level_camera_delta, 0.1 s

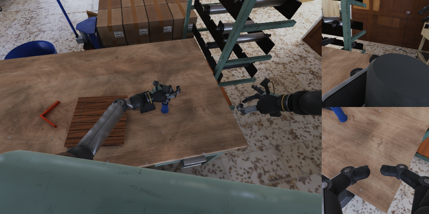R 349 526 336, -45 76 47, 74 2 67, 14, tips 0 -17 129, 23 103 129, 0 15 130, -23 103 129. L 89 589 475, 92 -5 38, 38 -3 -92, 0, tips 0 0 138, 23 32 52, 0 17 77, -23 34 48. Base. Camera 769, 0 86 52, 100 0 0

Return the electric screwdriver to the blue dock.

R500500500t500500500i500501499m500500500 L500501500500500501500t500486494i497459469m503473443r503454471 B500500500
